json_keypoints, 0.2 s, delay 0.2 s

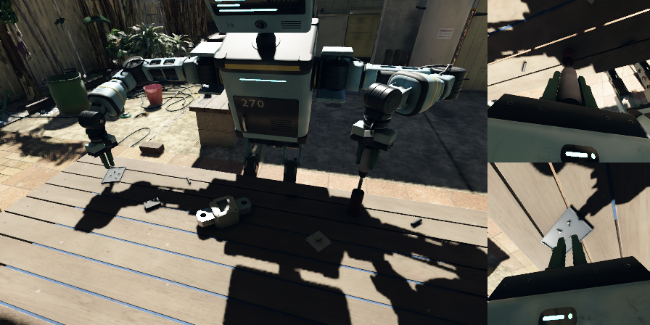R 368 -624 68, 0 0 -100, 98 -21 0, 13. L 340 373 212, 0 0 -100, -50 -86 0, 33. Base. Camera 1108 221 690, -79 -26 -55, -28 96 -4
{"right": {"points": [368.6, -624.1, 188.3, 351.9, -620.8, 68.3, 384.7, -627.8, 68.3]}, "left": {"points": [339.8, 372.8, 331.8, 327.0, 349.9, 211.8, 353.5, 395.4, 211.8]}, "base": [0.0, 0.0, 0.000]}

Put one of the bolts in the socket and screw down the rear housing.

{"right": {"points": [371.6, -620.5, 153.8, 353.9, -616.1, 33.8, 389.3, -625.2, 33.8]}, "left": {"points": [360.6, 335.1, 392.8, 351.8, 315.8, 272.8, 370.5, 354.1, 272.8]}}
